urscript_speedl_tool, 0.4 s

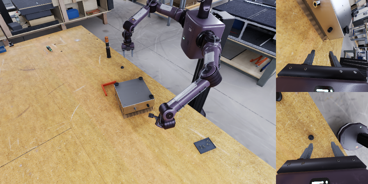R -89 862 1358, 1 100 1, 99 -1 16, 62. L 141 905 702, -11 65 75, 40 -66 64, 48. Base. Camera 1748, 0 70 71, 100 0 0

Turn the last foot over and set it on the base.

speedl(in_tool([-0.004, -0.133, 0.130, 0.00, 0.00, 0.00]), a=5) # right
rq_move(111) # right
speedl(in_tool([0.000, -0.001, 0.000, 0.00, 0.00, 0.00]), a=5) # left
rq_move(143) # left
set_base([0.000, 0.000, 0.000])
